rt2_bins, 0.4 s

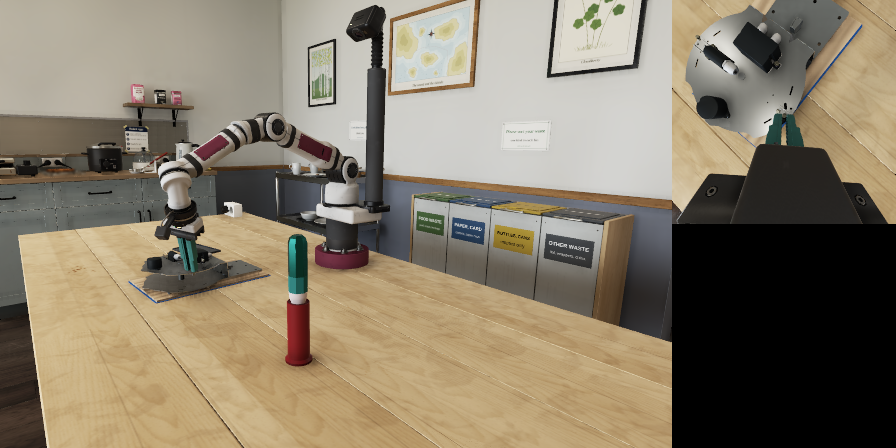R 480 13 74, -20 -33 -92, -61 78 -14, 6. Camera 809 1027 377, -60 -78 -19, -80 61 1

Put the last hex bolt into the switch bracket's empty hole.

0 128 128 126 128 128 128 244
